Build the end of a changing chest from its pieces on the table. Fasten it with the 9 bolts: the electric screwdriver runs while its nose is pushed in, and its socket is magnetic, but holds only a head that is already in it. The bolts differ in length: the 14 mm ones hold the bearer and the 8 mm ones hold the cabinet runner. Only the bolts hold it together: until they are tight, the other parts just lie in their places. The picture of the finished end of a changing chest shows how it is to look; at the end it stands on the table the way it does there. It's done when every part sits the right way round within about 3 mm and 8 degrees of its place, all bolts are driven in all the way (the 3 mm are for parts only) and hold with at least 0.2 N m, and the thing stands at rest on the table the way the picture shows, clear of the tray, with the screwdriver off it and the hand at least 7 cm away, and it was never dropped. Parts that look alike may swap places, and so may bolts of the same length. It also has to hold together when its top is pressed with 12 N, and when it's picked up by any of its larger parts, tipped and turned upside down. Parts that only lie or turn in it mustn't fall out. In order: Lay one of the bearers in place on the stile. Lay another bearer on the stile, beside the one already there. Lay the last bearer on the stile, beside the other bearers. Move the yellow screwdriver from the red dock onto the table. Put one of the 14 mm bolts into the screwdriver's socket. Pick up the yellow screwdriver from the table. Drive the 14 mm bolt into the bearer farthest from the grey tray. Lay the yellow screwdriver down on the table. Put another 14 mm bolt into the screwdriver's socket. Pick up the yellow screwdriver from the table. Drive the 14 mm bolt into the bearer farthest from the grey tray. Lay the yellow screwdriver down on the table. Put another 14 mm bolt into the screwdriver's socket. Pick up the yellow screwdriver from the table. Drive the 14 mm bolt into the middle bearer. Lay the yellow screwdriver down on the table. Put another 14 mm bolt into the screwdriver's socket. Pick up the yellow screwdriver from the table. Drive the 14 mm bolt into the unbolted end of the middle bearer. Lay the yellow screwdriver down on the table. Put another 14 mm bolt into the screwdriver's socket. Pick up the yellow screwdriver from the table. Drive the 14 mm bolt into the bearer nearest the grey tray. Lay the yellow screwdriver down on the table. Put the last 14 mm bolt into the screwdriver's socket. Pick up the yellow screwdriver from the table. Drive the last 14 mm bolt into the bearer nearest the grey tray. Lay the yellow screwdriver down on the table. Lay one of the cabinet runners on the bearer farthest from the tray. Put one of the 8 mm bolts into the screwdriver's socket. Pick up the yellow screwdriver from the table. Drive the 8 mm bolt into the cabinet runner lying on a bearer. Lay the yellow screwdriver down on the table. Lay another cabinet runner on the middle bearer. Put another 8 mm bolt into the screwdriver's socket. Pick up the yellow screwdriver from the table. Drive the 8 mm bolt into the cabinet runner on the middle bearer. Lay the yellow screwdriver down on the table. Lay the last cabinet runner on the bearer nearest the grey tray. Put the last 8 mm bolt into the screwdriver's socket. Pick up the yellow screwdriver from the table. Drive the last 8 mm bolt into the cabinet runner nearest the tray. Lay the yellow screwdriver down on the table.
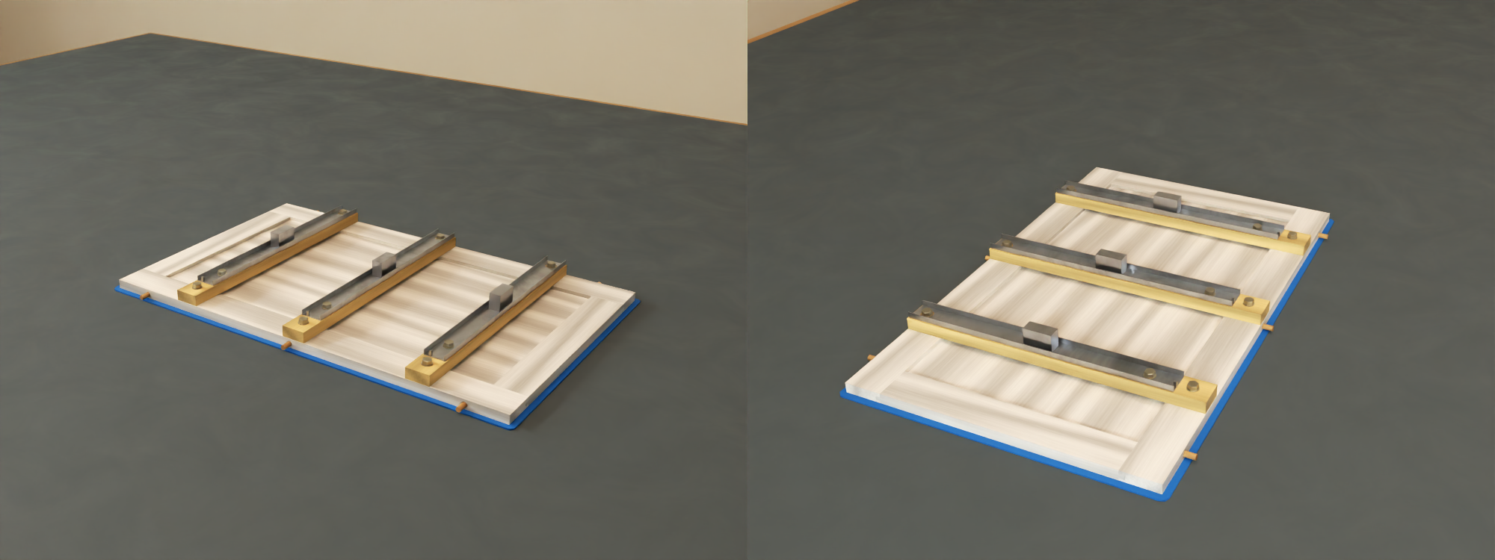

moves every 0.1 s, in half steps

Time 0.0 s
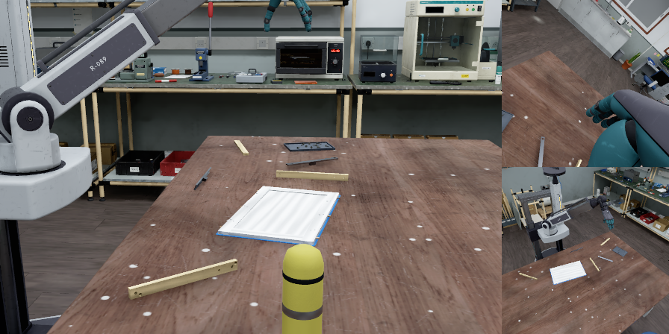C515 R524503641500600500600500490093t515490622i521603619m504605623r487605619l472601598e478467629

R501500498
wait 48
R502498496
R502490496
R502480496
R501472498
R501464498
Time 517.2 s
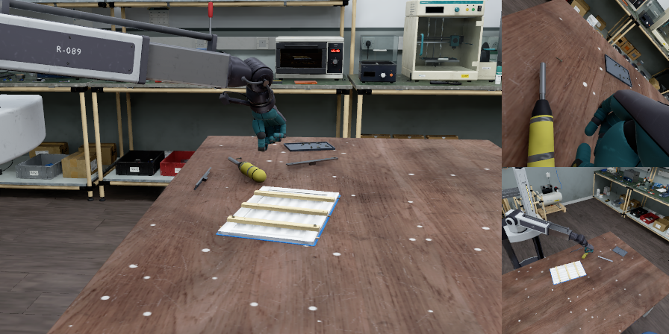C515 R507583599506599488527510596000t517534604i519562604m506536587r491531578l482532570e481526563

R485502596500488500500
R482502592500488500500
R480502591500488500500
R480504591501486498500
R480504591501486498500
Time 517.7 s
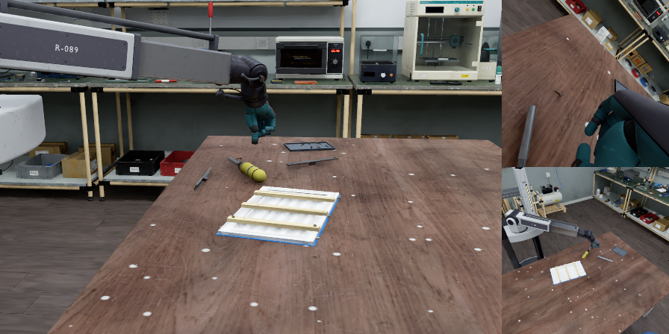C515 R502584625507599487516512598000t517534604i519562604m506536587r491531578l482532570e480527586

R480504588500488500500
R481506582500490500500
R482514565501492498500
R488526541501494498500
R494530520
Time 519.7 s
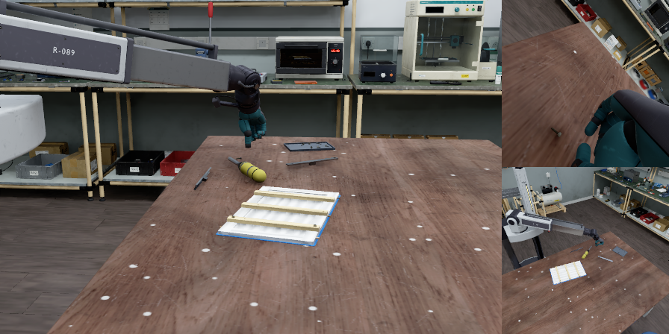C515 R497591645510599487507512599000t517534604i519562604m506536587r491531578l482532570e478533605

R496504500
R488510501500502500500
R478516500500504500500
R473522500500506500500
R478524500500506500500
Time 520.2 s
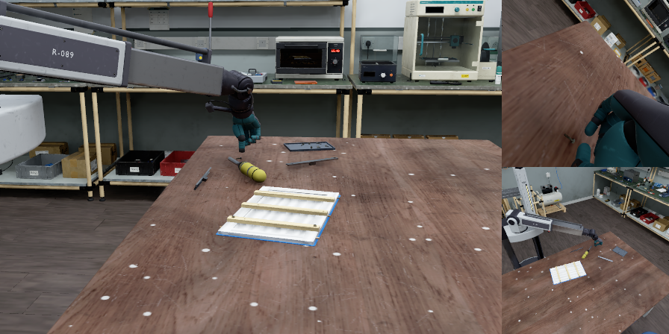C515 R492596646509599487510512599000t517534604i519562604m506536587r491531578l482532570e473536605

R484524501
R491522500
R496518498
R499510497
R501504498
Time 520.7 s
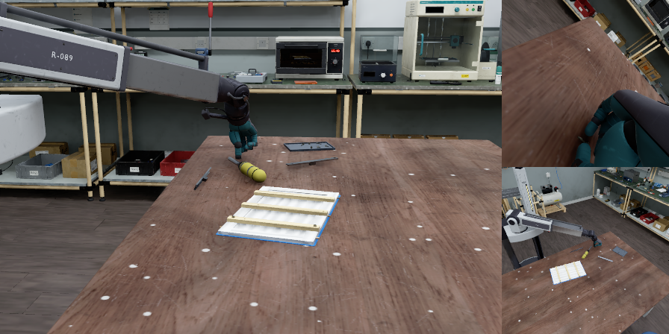C515 R490600646509599487511512599000t517534604i519561604m506536587r491531578l482532570e471541605

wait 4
Ri499501501
hold
Ri499501502
R501504498
hold
R502502496t500501500i500501501
Rt500503499i500498500m500500499r500500499
R502504496t501505498i501495498m500498496r500499496l501499496
Rt501506497i501494497m500498496l502499496
Rt501506498i501495498m500498496r500499496
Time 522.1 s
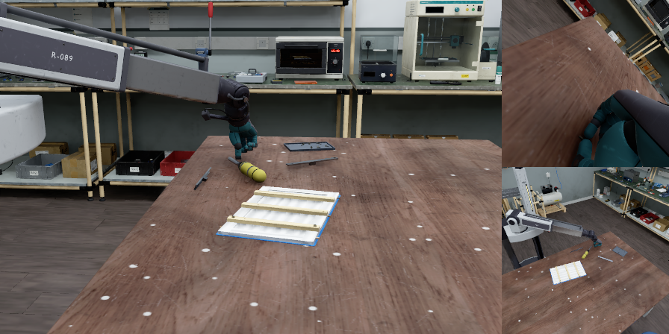C515 R490601646509599487511512599000t518540602i519556602m506534583r492531575l483532567e471541605

Ri500496499m500498496r500499496l502499496
Rt500502500i500499500m500498496r500499496l501499496
R501500498t500503499i500497499m500499496r500499496
R501502498m500499496r500499496l501499496
R501504498t500504498i501496498m500499496r500499496
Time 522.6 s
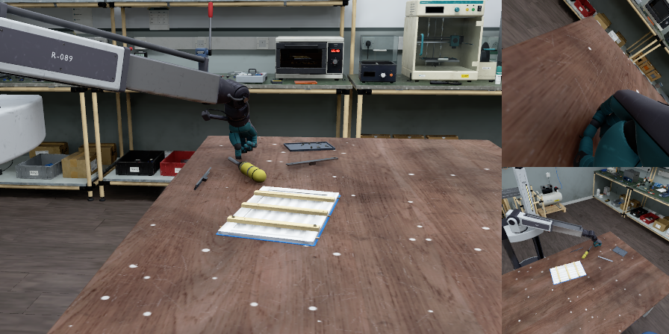C515 R490601646509599487511512599000t518542602i520554601m507532577r492529570l484530561e471541605

Rm500499496r500499496l501500497
R501504498m500499496r500499496
Rt500505499r500500496l500501499
Rm500500497r500500496l500501499
Rt501505498l500501499
Rm500501498r500500497
Rm500501498
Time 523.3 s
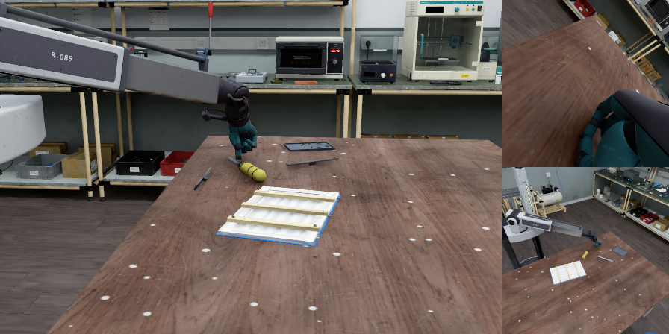C515 R490601646509599487511512599000t518543602i520554601m507532571r492528565l483531557e471542605

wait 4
Ri500497499
R501500498t501504498
R501492498t501503499i500498500
R503486499
R501480498
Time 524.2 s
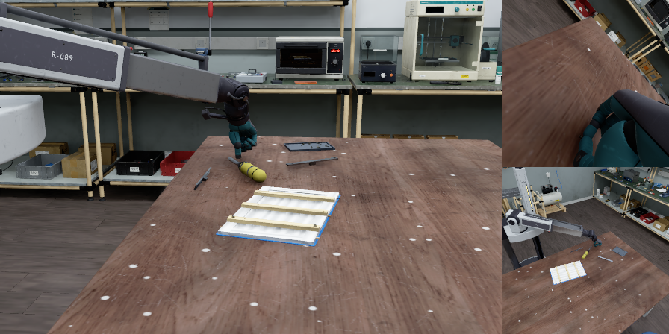C515 R490600646509599487511512599000t518543602i520554602m507532570r492528564l483531557e471540605

R501480498
R501480498m500500501r499501499
R503486499
R501492498l500500502
Rm500500501
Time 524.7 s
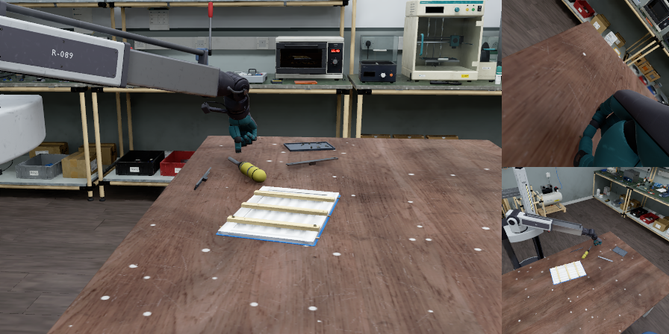C515 R490596646509599487511512599000t518543603i520554602m507532571r492529565l483531557e471537605

hold
hold
Rm500500501
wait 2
R503498499
R503492499
R501484498500502500500
R500474496499504502500r500500499
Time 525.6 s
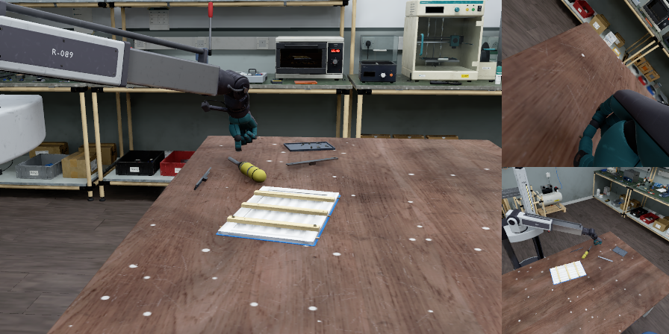C515 R490594646509599487511512599000t518543603i520554602m507532572r492529565l483531558e470535605

R501470494498506504500
R501478489495514504500
R498486486495522506500
R497494483494526508500
R498498481493528510500
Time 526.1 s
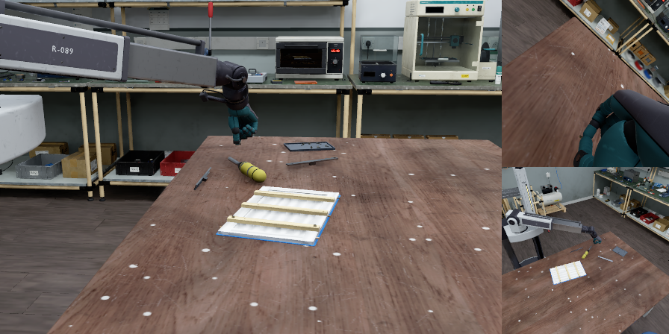C515 R489589643503598483523516596000t518543603i520554602m507532572r492529565l483531558e469530605

R497498479493530510500
R498498477494532512500
R498500477494532512500
R498500477494532512500
R497500476495534513500
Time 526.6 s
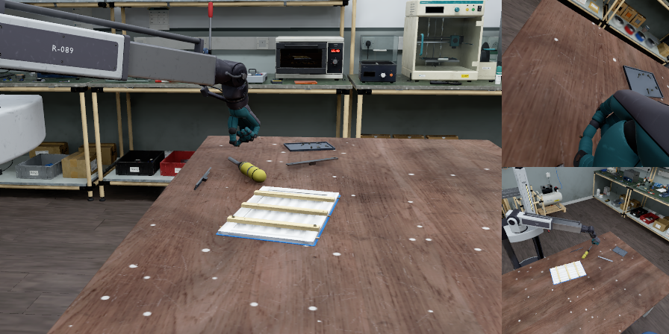C515 R488589637485596478549526583000t518543603i520554602m507532572r492529565l483531558e469529604

R497500476497534514500
R498500474497532514500
R498498474497532514500
R498498474497534514500
R498500474500534513500
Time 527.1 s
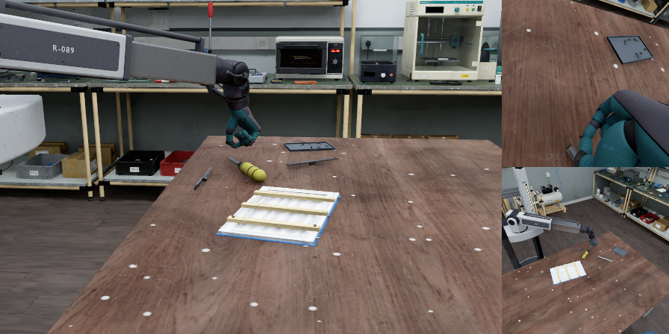C515 R486589631466593484569536563000t518543603i520554602m507532572r492529565l483531558e470529599

R498500474500532513500
R498500474500532513500
R499502475503530513500
R498506477503526511500
R499506484501516507500
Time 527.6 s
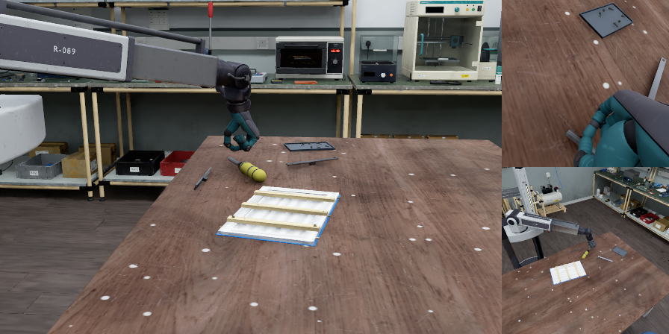C515 R485590625454589495579543544000t518543603i520554602m507532572r492529565l483531558e471529593

R499506493500508504500
hold
hold
hold
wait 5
R499500502499500502500
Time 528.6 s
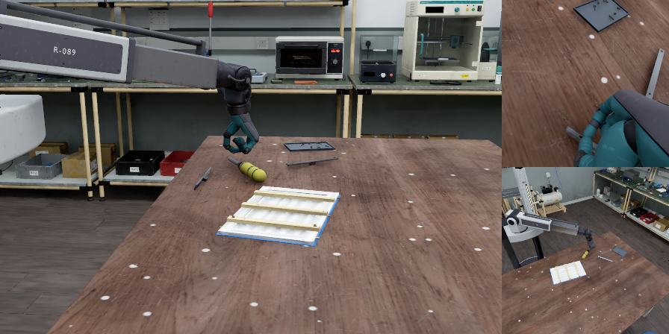C515 R484591624451587498580545540000t518543603i520554602m507532572r492529565l483531558e471530592

R499502506496500507500
R497504514495500513500
R494504520494500517500
R492504521494500517500
R492504521493500519500
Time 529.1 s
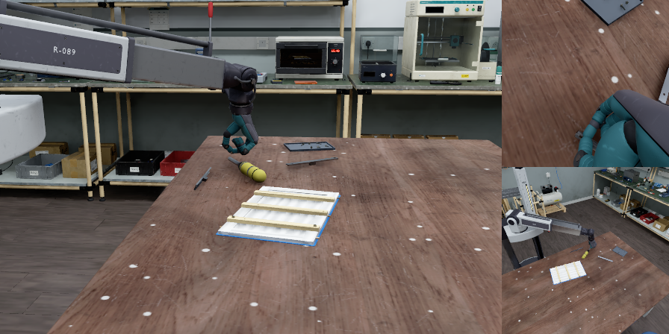C515 R482591628443582495575554538000t518543603i520554602m507532572r492529565l483531558e475531599

R492506521492500516500
R494508520493500514500
R495512515497500510500
R497516510
R499516502499500502500
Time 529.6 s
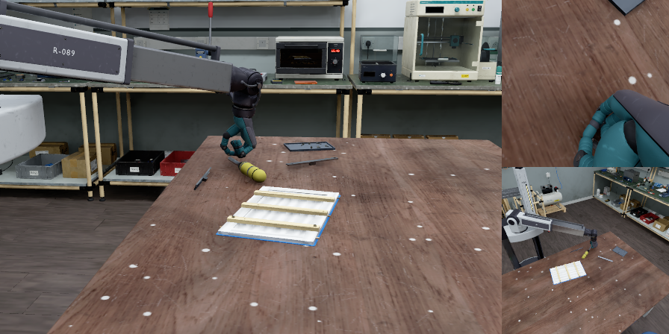C515 R480594633434574491568565535000t518543603i520554602m507532572r492529565l483531558e479535606

R501514498
R503508495
hold
R505500496
hold
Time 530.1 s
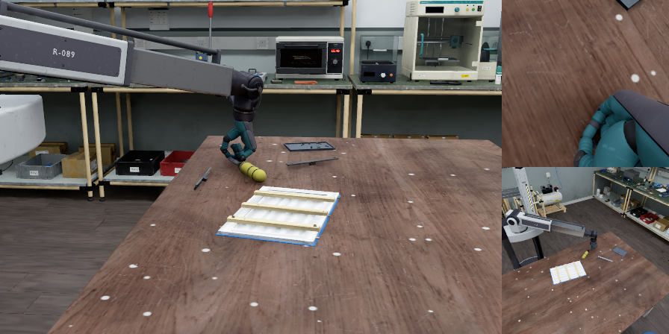C515 R480596633433574490568565534000t518543603i520554602m507532572r492529565l483531558e480536606

hold
R501498498
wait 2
Rt500504497
Rt500506496i500496498r500500498
R500500496502500501500m500500499l501500500
Ri501496498
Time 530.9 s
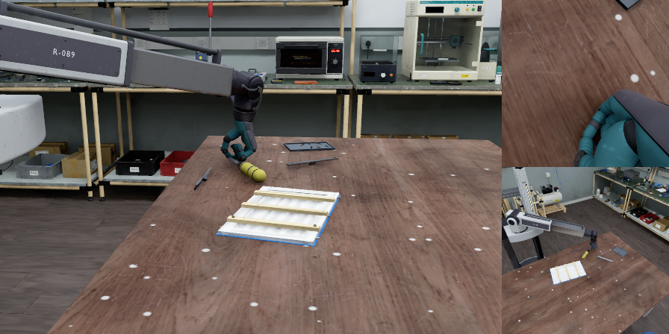C515 R480596633433574490568565534000t518543603i520554602m507532572r492529565l483531558e480537605

R503498495m500500498
hold
hold
R502496496r500500498l501500500
R502496496501500498500
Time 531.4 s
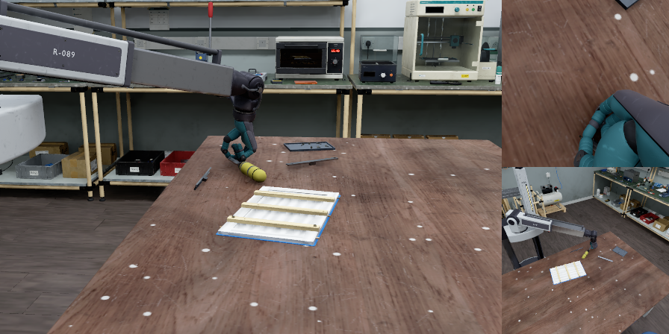C515 R480596632433574491567565535000t518543603i520554603m507532570r492529564l483531557e480536605

R502498496504500493500
R499500497507500486500
R500500496509500482500
R502500496508500479500t501506496
R502500496508500479500
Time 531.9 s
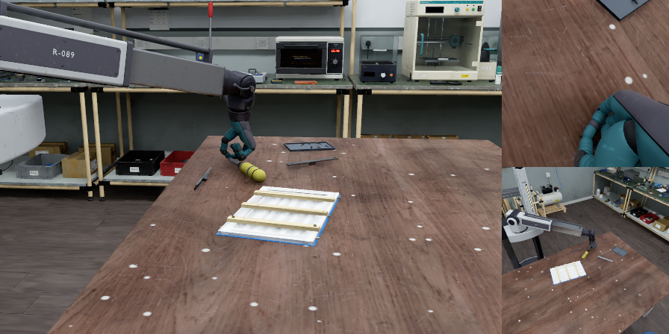C515 R481597632443582495575554538000t518543603i520554603m507532570r492529564l483531557e473536601

R501498498510500480500
R499496497510500480500
R499496497509500482500
R497498496509502482500
R499500497508502479500
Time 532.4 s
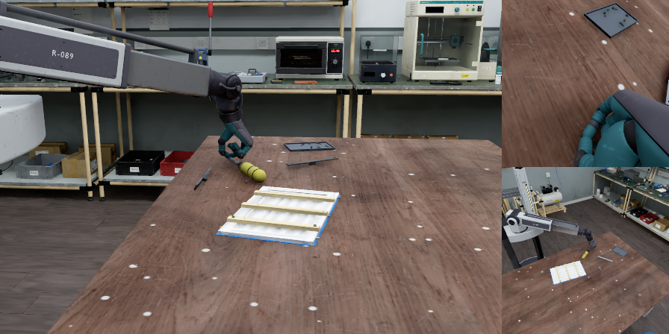C515 R481596632457590501582539542000t519543603i520554603m507532570r492529564l483531557e464536597

R499502497508500479500
R501502498510500480500
R501500498510500480500
R502498496509500482500
R502498496509500482500
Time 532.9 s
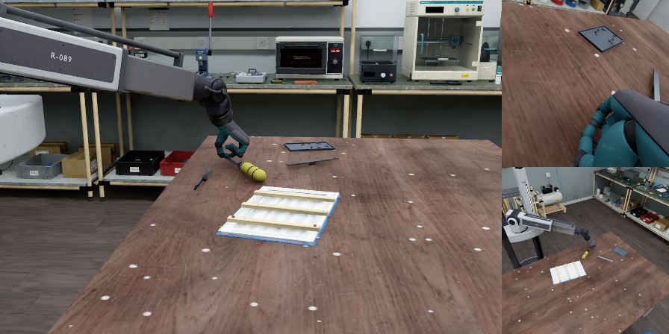C515 R481597632476596510588518544000t519543603i520554603m507532570r492529564l483531557e456538592

R499498497508500479500
R497498496508500479500
R497500496510500480500
R499502497510500480500
R501502498509500482500
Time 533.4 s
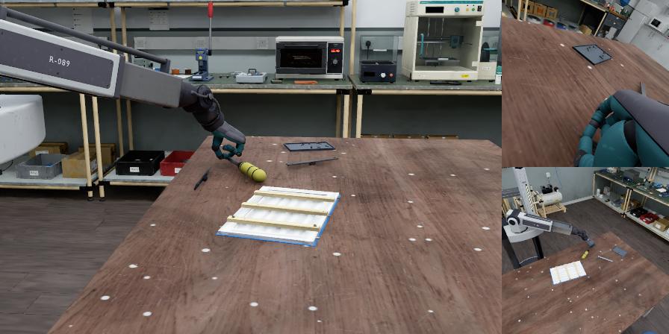C515 R481597632493598518589498545000t519543603i520554603m507532570r492529564l483531557e447542588

R504500497509500482500
R504500497508500479500
R502498496508500479500t500506495
R500498496510500480500
R498500495510502480500
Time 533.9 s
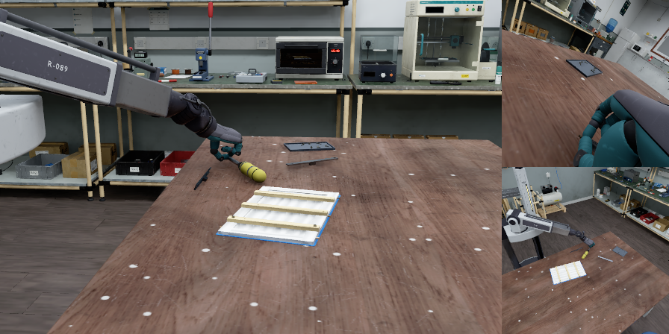C515 R482597632511596526587478544000t519543603i520554603m507532570r492529564l483531557e441547584

R497500496509502482500
R499502497509500482500
R503502499510500480500
R504500497508500479500
R504500497508500479500
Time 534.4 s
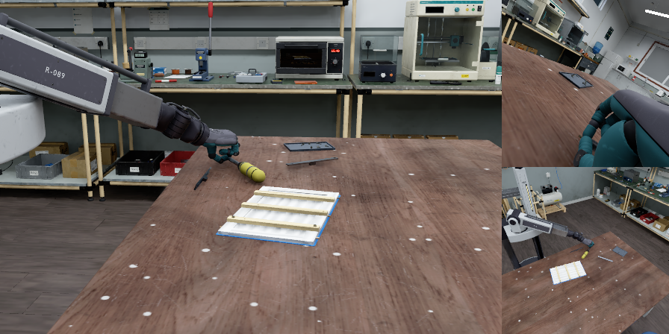C515 R482597632528590533582460541000t519543603i520554603m507532570r492529564l483531557e435554581

R502498496510500480500
R499498497509500482500
R501498498505500489500
R501500498
hold
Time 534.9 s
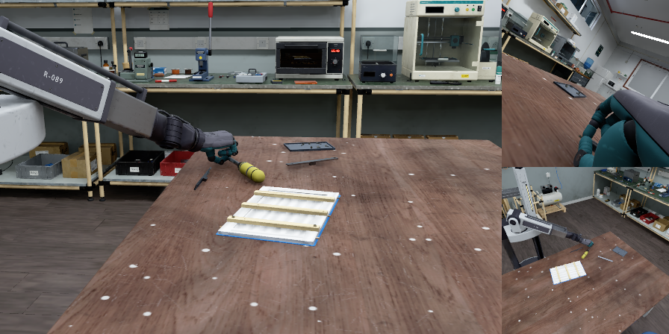C515 R483597632538584538576448539000t519543603i520554603m507532570r492529564l483531557e432559580

R504498497
hold
hold
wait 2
R501500498
Ri500497499
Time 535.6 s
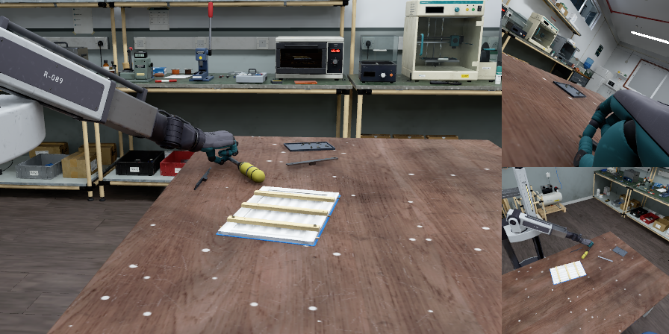C515 R483597632538584538576448539000t518543603i520554603m507532570r492529564l483531557e432559580

R499498502t500504496i500498499
R496498507t500503497i500499499m500500501r499500499l500500501
R497500510t500502498m500501503r499501500l500500503
R497500510i500499500m500501504r499501502l500500504
R495500509t500501499i500499500m500501505r500501503l501500505
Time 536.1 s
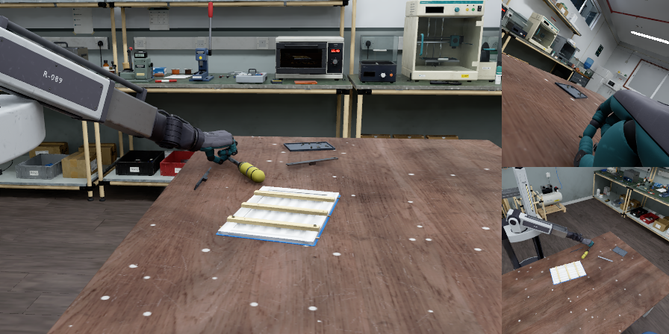C515 R482597634538584538576448539000t518543603i520554603m507533572r492529565l483531557e432559582

R495498509m500501504r500500503
R495498509m500500504r500500502l501500504
R496498507m500500503r500500502
R498500504t500501500m500500503l500501503
R502500501i500499499m500501502
